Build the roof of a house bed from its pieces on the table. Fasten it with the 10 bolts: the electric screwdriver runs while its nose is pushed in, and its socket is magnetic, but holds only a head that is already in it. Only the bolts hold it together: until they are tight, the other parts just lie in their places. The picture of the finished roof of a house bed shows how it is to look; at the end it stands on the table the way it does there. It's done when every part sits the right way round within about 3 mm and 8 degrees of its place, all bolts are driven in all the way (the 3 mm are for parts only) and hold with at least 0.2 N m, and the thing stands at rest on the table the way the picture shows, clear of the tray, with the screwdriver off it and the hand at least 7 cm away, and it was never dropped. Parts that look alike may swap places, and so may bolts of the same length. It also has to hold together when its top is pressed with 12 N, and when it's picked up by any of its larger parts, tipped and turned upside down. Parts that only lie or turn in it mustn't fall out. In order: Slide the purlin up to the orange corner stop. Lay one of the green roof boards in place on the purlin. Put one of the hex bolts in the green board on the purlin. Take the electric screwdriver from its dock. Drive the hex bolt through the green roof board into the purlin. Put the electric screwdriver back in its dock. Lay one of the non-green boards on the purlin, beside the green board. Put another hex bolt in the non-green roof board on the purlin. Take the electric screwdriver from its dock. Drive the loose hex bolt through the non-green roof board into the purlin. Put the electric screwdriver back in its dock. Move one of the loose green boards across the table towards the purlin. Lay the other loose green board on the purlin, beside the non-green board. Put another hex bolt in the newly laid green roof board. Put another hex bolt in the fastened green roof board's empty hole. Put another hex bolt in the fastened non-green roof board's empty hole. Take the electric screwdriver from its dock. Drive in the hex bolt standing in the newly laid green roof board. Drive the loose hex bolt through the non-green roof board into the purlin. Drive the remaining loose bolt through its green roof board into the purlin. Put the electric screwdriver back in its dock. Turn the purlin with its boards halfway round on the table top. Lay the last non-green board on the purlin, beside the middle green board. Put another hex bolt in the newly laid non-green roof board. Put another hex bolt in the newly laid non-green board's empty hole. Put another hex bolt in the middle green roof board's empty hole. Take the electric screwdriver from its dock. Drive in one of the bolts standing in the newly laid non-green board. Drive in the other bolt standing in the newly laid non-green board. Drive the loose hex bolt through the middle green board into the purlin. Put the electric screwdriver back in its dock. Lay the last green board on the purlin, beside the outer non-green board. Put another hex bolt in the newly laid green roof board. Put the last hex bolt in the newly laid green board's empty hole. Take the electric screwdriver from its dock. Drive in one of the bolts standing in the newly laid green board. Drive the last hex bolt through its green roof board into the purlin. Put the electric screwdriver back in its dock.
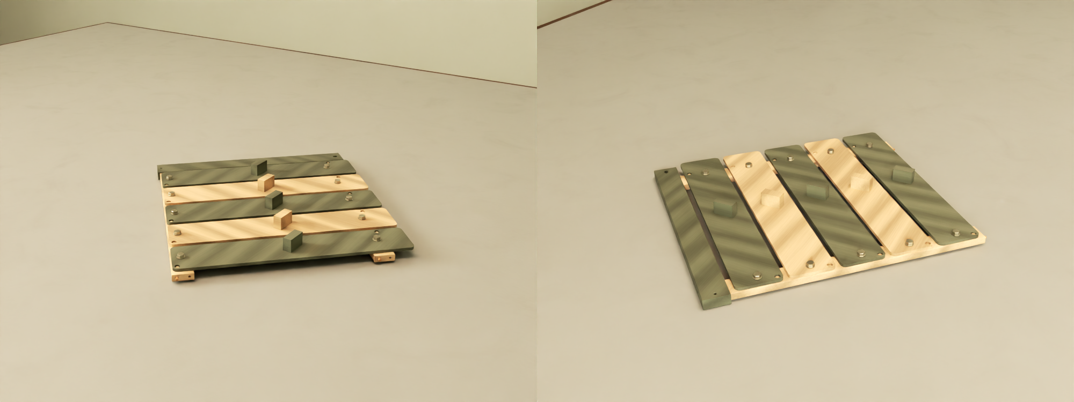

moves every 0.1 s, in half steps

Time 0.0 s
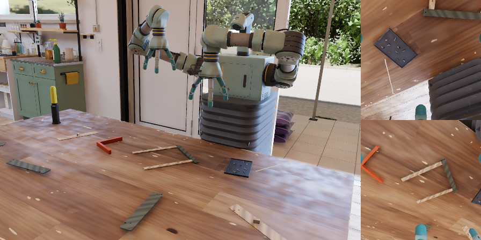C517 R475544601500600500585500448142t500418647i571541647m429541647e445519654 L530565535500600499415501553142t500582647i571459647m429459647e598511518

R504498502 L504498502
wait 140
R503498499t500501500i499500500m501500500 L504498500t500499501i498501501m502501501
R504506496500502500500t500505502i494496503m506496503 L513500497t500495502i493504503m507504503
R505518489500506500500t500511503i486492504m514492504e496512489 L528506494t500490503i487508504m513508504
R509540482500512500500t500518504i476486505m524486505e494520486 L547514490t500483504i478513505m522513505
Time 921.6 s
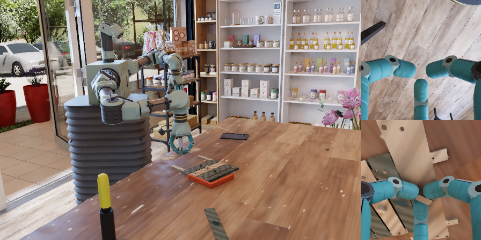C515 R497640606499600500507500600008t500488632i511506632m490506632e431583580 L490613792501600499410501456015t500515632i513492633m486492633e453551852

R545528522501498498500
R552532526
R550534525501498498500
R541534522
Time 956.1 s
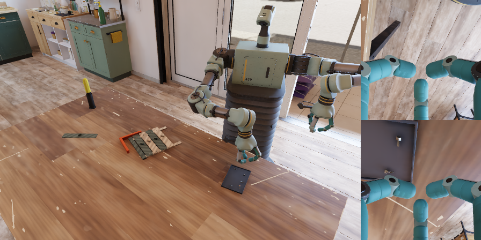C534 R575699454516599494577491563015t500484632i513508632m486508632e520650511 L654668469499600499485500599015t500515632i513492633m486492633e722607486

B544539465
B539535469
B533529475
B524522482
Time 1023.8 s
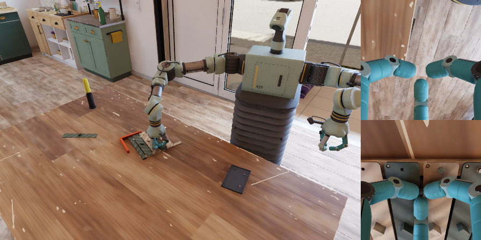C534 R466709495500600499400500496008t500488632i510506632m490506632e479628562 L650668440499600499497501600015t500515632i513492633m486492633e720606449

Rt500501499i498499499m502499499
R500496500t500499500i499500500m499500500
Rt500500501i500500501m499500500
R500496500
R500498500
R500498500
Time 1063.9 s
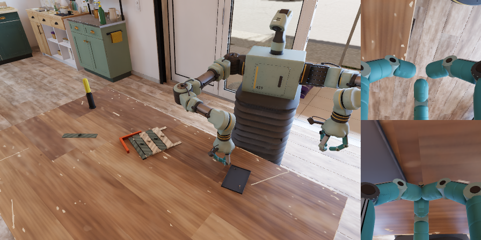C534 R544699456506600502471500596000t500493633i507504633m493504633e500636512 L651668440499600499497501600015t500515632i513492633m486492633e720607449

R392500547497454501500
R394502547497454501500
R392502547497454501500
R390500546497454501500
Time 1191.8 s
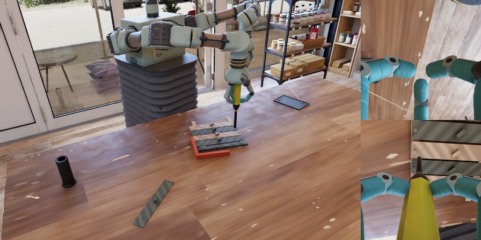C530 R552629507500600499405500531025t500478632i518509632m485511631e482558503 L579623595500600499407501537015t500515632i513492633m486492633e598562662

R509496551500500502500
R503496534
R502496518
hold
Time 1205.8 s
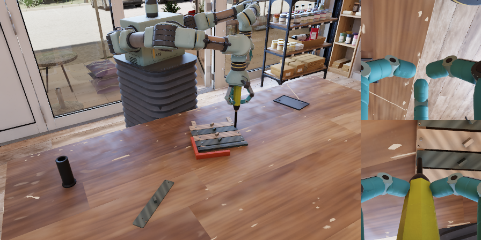C530 R554634512499600499405500531025t500478631i518510631m485511630e486560505 L579623595500600499407501537015t500515632i513492633m486492633e598562662

Rm515489489
hold
hold
hold
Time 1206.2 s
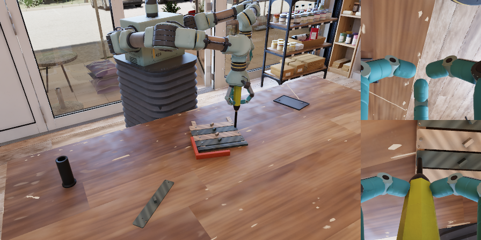C530 R554634512499600499405500531025t500478632i518510631m484511630e486561505 L579623595500600499407501537015t500515632i513492633m486492633e598562662

R494528501
R494532501
R492534501
hold
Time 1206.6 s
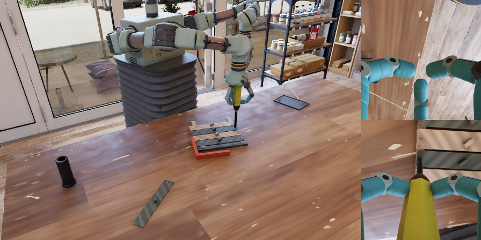C530 R554634512499600498405500531025t500478631i518510631m485511630e486561505 L579623595500600499407501537015t500515632i513492633m486492633e598562662

hold
R494534499
hold
hold
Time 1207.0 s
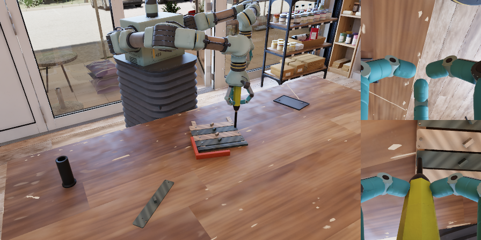C530 R554634512500600498405500531025t500478631i518510631m485511630e486561505 L579623595500600499407501537015t500515632i513492633m486492633e598562662

hold
R492534501
hold
R492534501
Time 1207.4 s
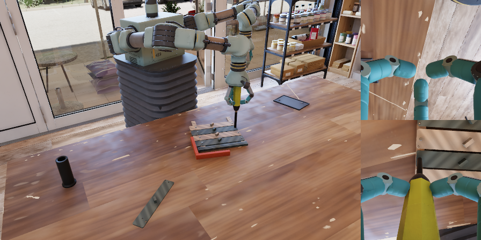C530 R554634512500600498405500531025t500478631i518509631m485511630e486561505 L579623595500600499407501537015t500515632i513492633m486492633e598562662

hold
hold
hold
hold
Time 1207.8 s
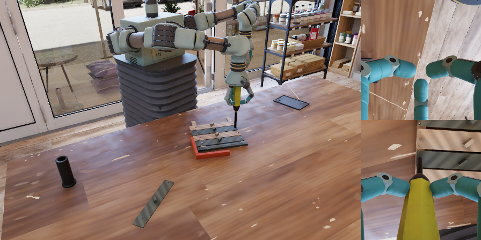C530 R554634512500600498405500531025t500478631i518509631m485511630e486561505 L579623595500600499407501537015t500515632i513492633m486492633e598562662

hold
hold
R492534499
hold
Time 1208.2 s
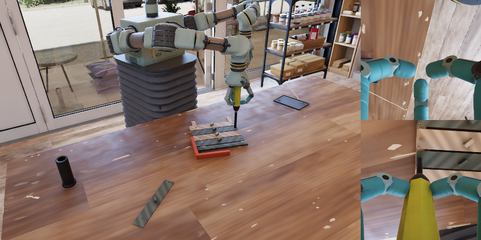C530 R554634512500600498405500531025t500478631i518509631m485511630e486561505 L579623595500600499407501537015t500515632i513492633m486492633e598562662

R492536501
R492536501
hold
hold
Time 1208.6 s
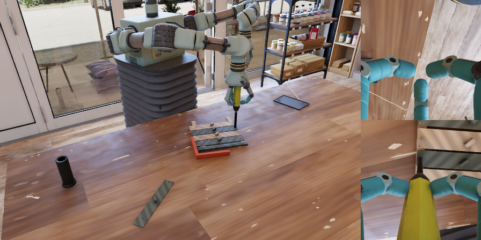C530 R554635513500600498405501531025t500478632i518509631m485512630e486561505 L579623595500600499407501537015t500515632i513492633m486492633e598562662

R492536499500502504500
hold
hold
hold
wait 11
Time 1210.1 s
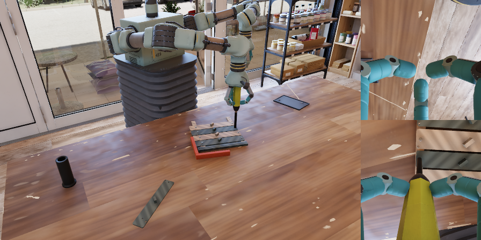C530 R554635512500600498405501531025t500478632i518509631m485511630e486561505 L579623595500600499407501537015t500515632i513492633m486492633e598562662

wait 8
R494530501t500513492i485492489m513490490
R496516500t500512493i486493490m512491491
R496504498t500511494i487493491m511491492
R498496498i487494492m510492493
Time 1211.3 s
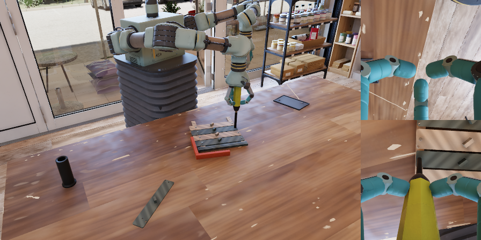C530 R554634512499600499405499531025t500478632i518509631m485511630e486561505 L579623595500600499407500537015t500515632i513492633m486492633e598562662

R496492498t500510494i488494492
R496494500m510492493
hold
Rt500509495i489494492m509493493
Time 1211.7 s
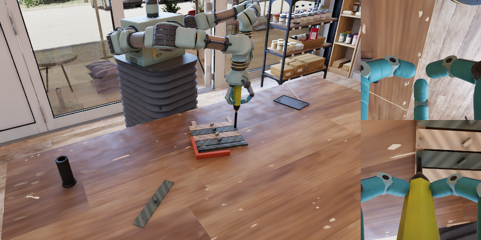C530 R554633512499600499405499531025t500478632i517510631m485511630e486560505 L579623595500600499407501537015t500515632i513492633m486492633e598562662

R496500500
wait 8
Ri490494492
hold
hold
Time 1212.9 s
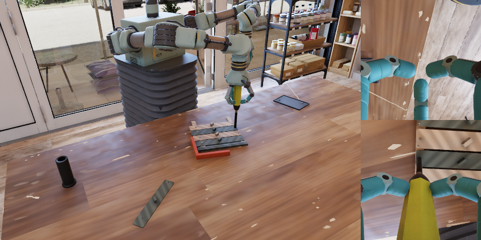C530 R554633512499600499405499531025t500478632i517509631m485511630e486560505 L579623595500600499407501537015t500515632i513492633m486492633e598562662

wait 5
R492500499500500498500i490493492
R484500500501500492500
R474500496502500482500
R461504494505500469500
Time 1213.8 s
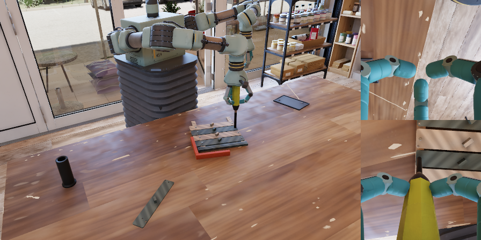C530 R552633512504600499405504531025t500478632i517509631m485511630e482560502 L579623595500600499407500537015t500515632i513492633m486492633e598562662

R453506492507500463500m509494493
R449508491506502459500
R451512493506502461500
R453514492506500461500
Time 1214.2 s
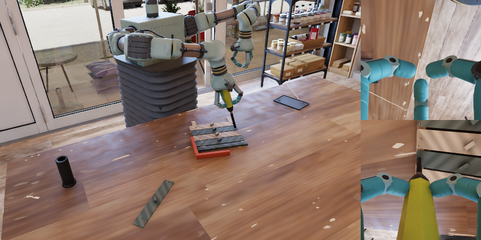C530 R545635511529596503409526532025t500478632i517509631m484511630e462565490 L579623595500600499407501537015t500515632i513492633m486492633e598562662

R461512496505500467500m510494493
R474506498502500478500
R486496501501500490500
R494486503
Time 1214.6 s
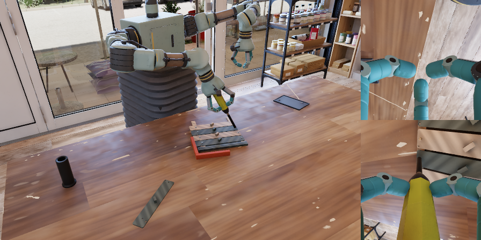C530 R540636510544590505414540533025t500478632i517509631m485511630e449571485 L579623595500600499407501537015t500515632i513492633m486492633e598563662

R500480502500500502500
R504478504499500506500
R514472505498500516500
R525464506496500526500
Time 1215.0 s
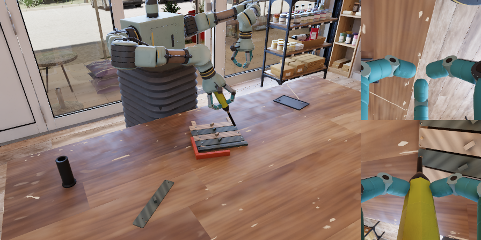C530 R541633510540592505413536533025t500478632i518510631m485511630e452567486 L579623595500600499407501537015t500515632i513492633m486492633e598562662

R535452509495500533500
R537446509493500537500
R539444508494500539500
R539444508494500539500
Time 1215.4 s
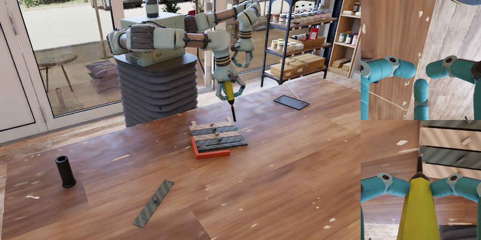C530 R548625511518598502407516532025t500478632i518510631m485511630e469556495 L579623595500600499407501537015t500515632i513492633m486492633e598562662

R535452507493500533500
R527462506494500525500
R514480505497500514500
R504494502499500506500
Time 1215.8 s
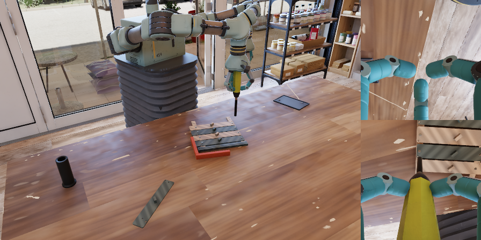C530 R553618512501600499405501531025t500478632i518509631m485511630e484550507 L579623595500600499407501537015t500515632i513492633m486492633e598562662

R498504500
R496506500
hold
R498498502
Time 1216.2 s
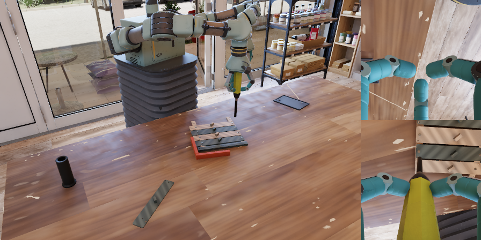C530 R554619513499600499405499531025t500478632i518509631m485511630e484551507 L579623595500600499407501537015t500515632i513492633m486492633e598562662

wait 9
Ri490492492
hold
hold
R494496501500502500500
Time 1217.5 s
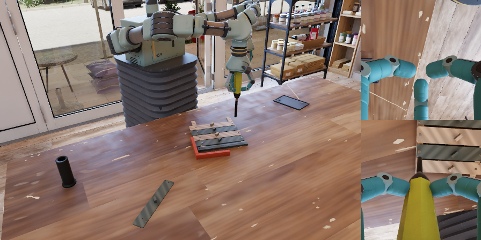C530 R554619513499600499405500531025t500478632i518509631m485511630e485551507 L579623595500600499407501537015t500515632i513492633m486492633e598562662

R486494497500508500500
R475492492500516500500
R456490480500530498500
R435490472500542498500
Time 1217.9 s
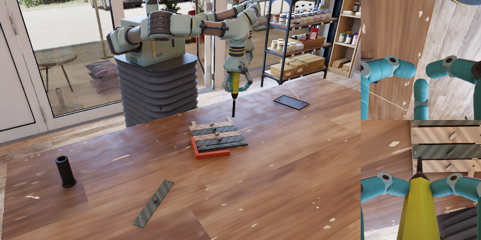C530 R550619511499600499409500541025t500478632i518509631m485511630e481550505 L579623595500600499407500537015t500515632i513492633m486492633e598562662

R416488462500556498500
R404486459500564500500
R401484455500570500500
R401484455500572500500
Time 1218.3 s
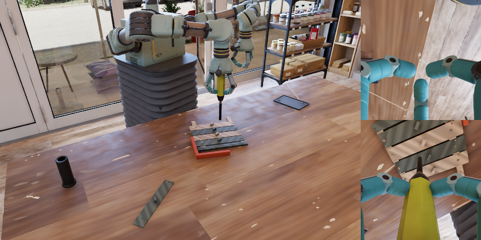C530 R534617503500600499432501573025t500478632i518509631m485511630e465548496 L579623595500600499407501537015t500515632i513492633m486492633e598562662

R401484453500572500500
R399484453500570500500
R399486453500570500500
R399486455500570498500
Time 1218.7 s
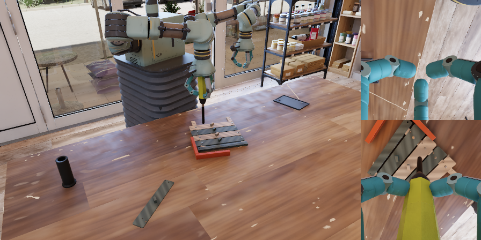C530 R515615495500600499472501596025t500478632i518509631m485511630e446547490 L579623595500600499407500537015t500515632i513492633m486492633e598563663

R399486455500572498500
R399484455500570500500
R401484455502570500500e409500496
R401486455502570500500
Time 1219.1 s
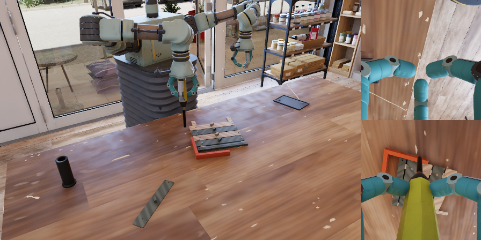C530 R497613486500600499518501598025t500478632i518509631m485511630e426547487 L579623595500600499407500537015t500515632i513492633m486492633e598562662

R403486455500570500500
R403486455500570500500
R404484457500570500500
R402482457500572500500
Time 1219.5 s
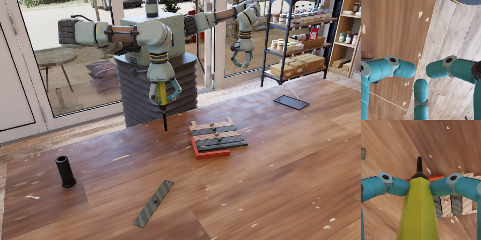C530 R479611477501600500560500580025t500478632i518509631m485511630e408550489 L579623595500600499407501537015t500515632i513492633m486492633e598562662

R402482457500570502500
R401484455500570500500
R401486455500570500500
R402486457500570500500
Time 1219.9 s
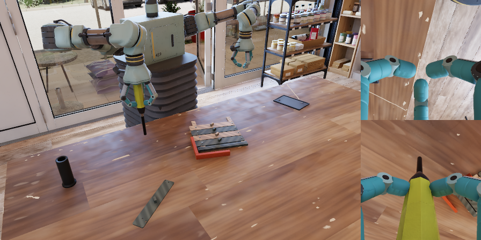C530 R460609469501600500590499544025t500478632i518509631m485511630e393554492 L579623595500600499407501537015t500515632i513492633m486492633e598562662

R402484457502570502500m509493492
R402484457502570502500
R401484455500570500500e454514522
R401484455500570500500
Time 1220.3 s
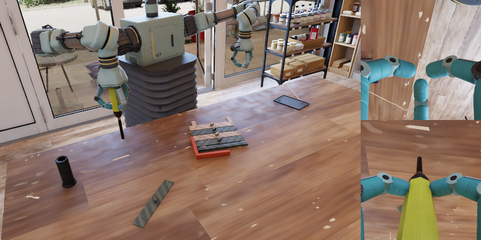C530 R444607461501600501600499505025t500478632i518509631m485511630e382558497 L579623594500600499407501537015t500515632i513492633m486492633e598562662

R401484455500570502500
R402482457500570502500
R404482457500570502500
R406482457500570502500
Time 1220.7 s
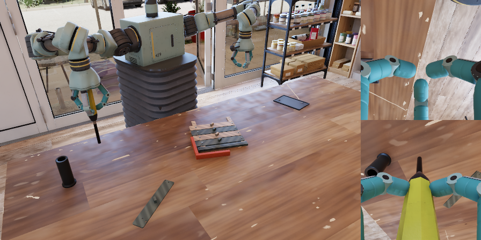C530 R423604451501600501589499455025t500478632i518509631m485511630e375561501 L579623594500600499407501537015t500515632i513492633m486492633e598562662

R404482459500570502500
R404480461500570502500
R412482464500564502500
R425484467500554502500
